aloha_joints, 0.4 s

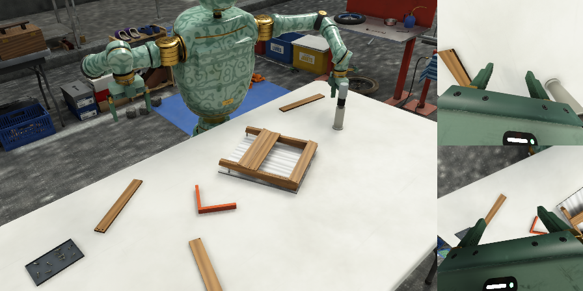R joints 93 93 -58 108 157 -147 76, 363 -505 287, 0 0 -100, -1 100 0, 110. L joints 93 84 -99 110 108 -88 120, 410 450 62, 0 0 -100, 92 -39 0, 70. Torso joints 250. Base. Camera 1489 -766 893, -73 38 -57, 50 86 -6
[1.625, 1.470, -1.731, 1.926, 1.887, -1.528, 2.091, 0.63, 1.632, 1.628, -1.018, 1.892, 2.749, -2.563, 1.322, 1.00, 0.250, 0.000, 0.000, 0.000]

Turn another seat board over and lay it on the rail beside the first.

[1.625, 1.468, -1.731, 1.925, 1.887, -1.530, 2.093, 0.63, 1.631, 1.626, -1.019, 1.888, 2.748, -2.564, 1.320, 1.00, 0.250, 0.007, -0.098, 0.130]
